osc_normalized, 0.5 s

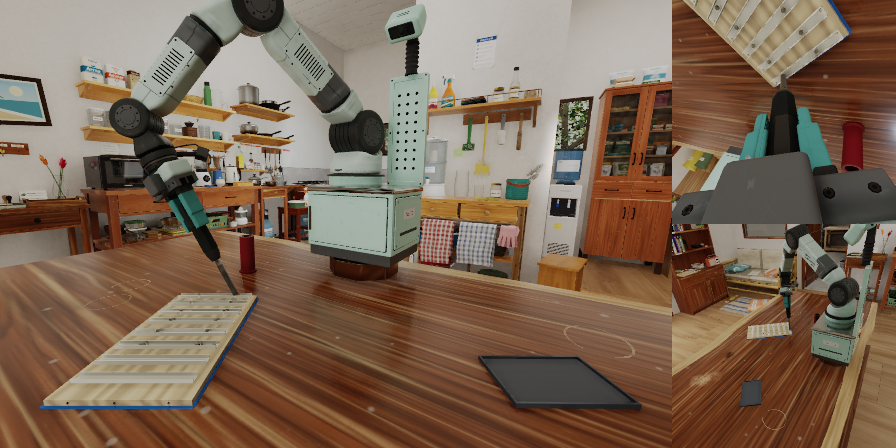R 393 -180 170, -25 36 -90, -1 -93 -37, 28. Camera 739 405 270, -82 -55 -16, -56 83 1

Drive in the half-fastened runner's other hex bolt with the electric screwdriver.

[-0.006, 0.007, 0.028, 0.000, 0.000, 0.000, 1.00]
